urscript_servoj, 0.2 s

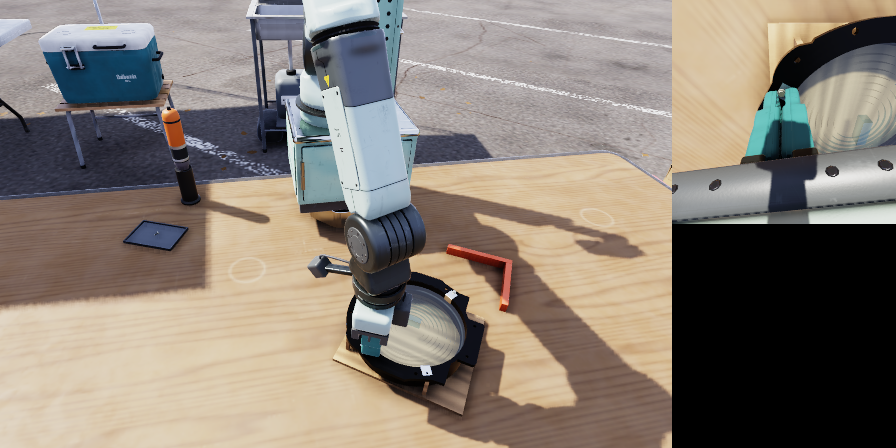R joints 15 53 16 106 -27 27 -46, 459 -53 67, -4 2 -100, -90 43 4, 6. Camera 814 -186 591, -77 16 -62, 18 98 2
servoj([0.2664, 0.9302, 0.2724, 1.8483, -0.4708, 0.4662, -0.7955])
rq_move(239)

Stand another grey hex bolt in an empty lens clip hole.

servoj([0.1976, 0.9217, 0.1679, 1.8430, -0.2815, 0.4243, -0.4572])
rq_move(255)
